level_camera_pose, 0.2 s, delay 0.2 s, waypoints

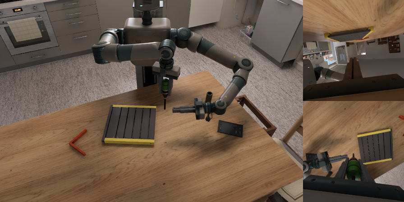R 59 801 863, 0 100 1, -93 0 38, 37. L 117 958 876, -99 11 3, -3 0 -100, 2. Base. Camera 1114, -1 71 71, 100 2 0
R515700466500600501407500538037 L529740469401511503497500400002 B500500500

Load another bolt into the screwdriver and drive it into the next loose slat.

R527699469500600500408500539027 L529740469401511503497500400000
